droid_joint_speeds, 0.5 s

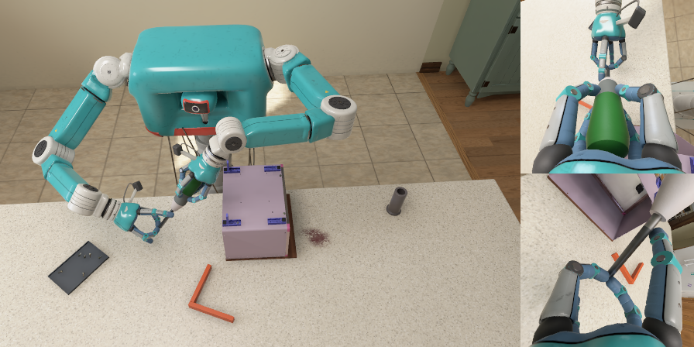R joints 43 45 -32 97 98 -61 40, 499 -117 118, 11 83 -55, 99 -9 7, 0, tips 0 -6 111, 76 0 122, 0 7 111, -75 0 122. L joints 91 43 -67 104 -89 56 -57, 471 -24 241, 20 -60 -77, -78 -58 25, 29, tips 0 23 122, 21 0 123, 0 -19 122, -21 0 122. Torso joints 370. Base. Camera 1139 148 1088, -65 2 -76, 5 100 -1

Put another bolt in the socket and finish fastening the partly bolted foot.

[0.00, 0.00, 0.00, 0.00, 0.00, 0.00, 0.00, 0.91, 0.000, -0.010, 0.000, 0.037, 0.000, -0.021, 0.000, 0.006, 0.000, -0.035, 0.000, -0.020, 0.00, 0.00, 0.00, 0.00, 0.00, 0.00, 0.00, 0.89, 0.000, 0.000, 0.000, 0.000, 0.000, 0.002, 0.000, 0.000, 0.000, 0.000, 0.000, 0.000, 0.000, 0.000, 0.000, 0.000]
